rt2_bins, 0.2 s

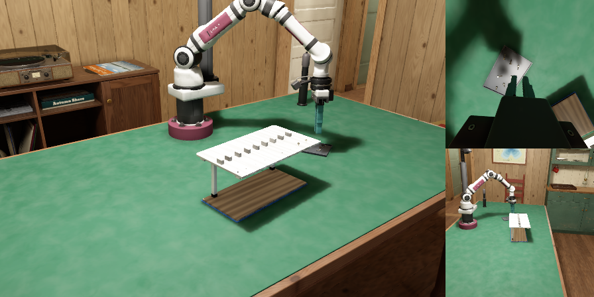R 400 259 83, 8 -2 -100, 82 -57 8, 12. Camera 1231 -710 570, -75 52 -41, 57 82 0

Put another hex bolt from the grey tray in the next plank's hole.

0 121 141 105 145 128 104 216
